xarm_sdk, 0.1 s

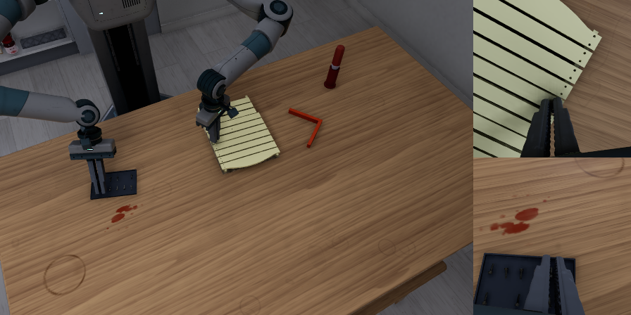R 612 -282 31, 46 -19 -87, -39 -92 0, 8. L 598 130 49, 0 0 -100, 51 -86 0, 6. Base. Camera 1363 -197 1133, -50 27 -82, 46 89 2
right.set_servo_cartesian([611.9, -282.1, 30.9, -179.7, -29.9, -23.1])
right.set_gripper_position(50)
left.set_servo_cartesian([597.9, 130.3, 49.3, -179.9, -0.1, 30.4])
left.set_gripper_position(41)
base.move(0.0, 0.0, 0.0)

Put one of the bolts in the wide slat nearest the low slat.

right.set_servo_cartesian([611.9, -282.3, 30.8, -179.7, -30.0, -23.1])
right.set_gripper_position(58)
left.set_servo_cartesian([597.9, 130.4, 47.4, -179.8, -0.1, 30.4])
left.set_gripper_position(29)
